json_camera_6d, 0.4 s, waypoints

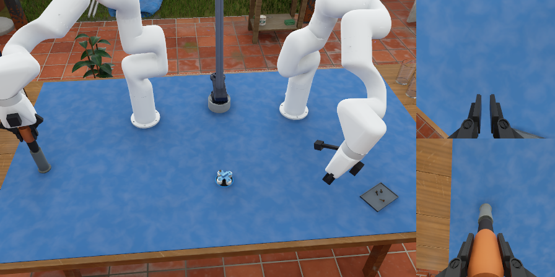R -623 -18 1222, 0 70 71, 97 -18 18, 38. L 420 130 1218, -19 62 76, 66 -48 57, 14. Camera 1045, 0 -70 -71
{"right": {"position": [-0.623, -0.018, 1.222], "rotation": [-0.255, -0.686, 0.681, 0.967, -0.179, 0.181], "gripper": 0.038}, "left": {"position": [0.420, 0.130, 1.218], "rotation": [-0.723, -0.612, 0.320, 0.663, -0.485, 0.571], "gripper": 0.014}}

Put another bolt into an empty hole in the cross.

{"right": {"position": [-0.623, -0.018, 1.222], "rotation": [-0.254, -0.687, 0.681, 0.967, -0.179, 0.181], "gripper": 0.028}, "left": {"position": [0.583, 0.162, 1.194], "rotation": [-0.656, -0.754, -0.008, 0.619, -0.544, 0.566], "gripper": 0.014}}
